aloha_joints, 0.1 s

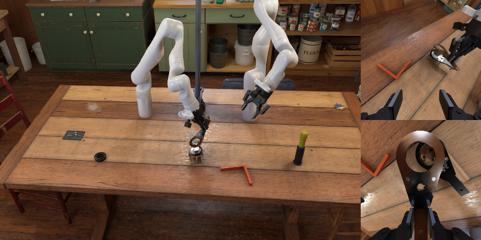R joints 63 35 42 95 -52 67 -31, 394 58 945, -16 36 -92, -53 -81 -23, 23. L joints -37 4 -14 116 -39 64 82, 409 286 1055, 24 -52 -82, -68 -69 24, 62. Camera 1814 136 2060, -79 -11 -60, -11 99 -4
[-0.640, 0.072, -0.248, 2.029, -0.672, 1.118, 1.426, 0.73, 1.092, 0.615, 0.740, 1.663, -0.899, 1.174, -0.550, 0.27]

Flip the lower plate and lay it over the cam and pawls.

[-0.566, 0.041, -0.282, 1.955, -0.442, 1.128, 1.238, 0.73, 1.151, 0.613, 0.738, 1.675, -0.814, 1.112, -0.476, 0.12]
